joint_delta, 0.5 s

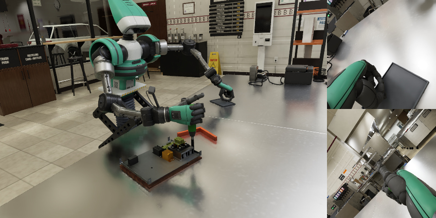R joints 39 29 6 63 111 -41 1, 705 -360 200, 50 87 4, 86 -50 11, 0, tips 66 95 80, 22 42 74, 5 40 73, -11 39 73, -29 45 75. L joints 100 52 -116 94 46 -59 93, 593 299 5, 0 0 -100, -86 -50 0, 0, tips 18 -42 106, 19 -53 108, 6 -44 68, -10 -41 60, -21 -40 55. Torso joints 204. Base. Camera 1034 -1159 484, -51 80 -32, 85 52 -6

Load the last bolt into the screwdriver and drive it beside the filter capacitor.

R500501499500499500501500t499500500i500502497m500502496r500501497l500500499 L497504501529486482522500t500498499i500502499m500500500r500500500l500500501 B500500500
